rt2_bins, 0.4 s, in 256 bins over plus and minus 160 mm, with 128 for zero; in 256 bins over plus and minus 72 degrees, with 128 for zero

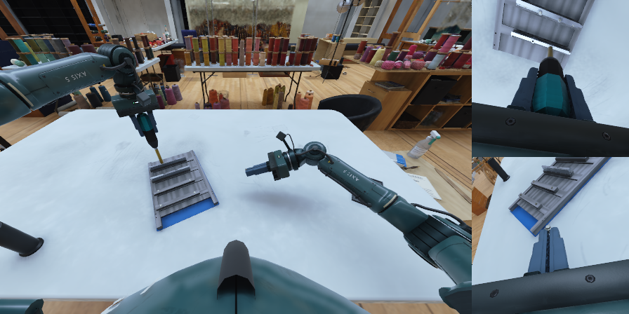R 475 -46 88, -1 93 -37, 95 -10 -28, 2. L 568 297 193, 1 1 -100, -54 84 1, 34. Base. Head 0 42. Camera 112 0 481, 74 0 -67, 0 -100 0

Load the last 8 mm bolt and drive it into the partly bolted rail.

0 132 151 129 135 104 134 255 128 128 128 128 128 128 254 128 128 128 128 128
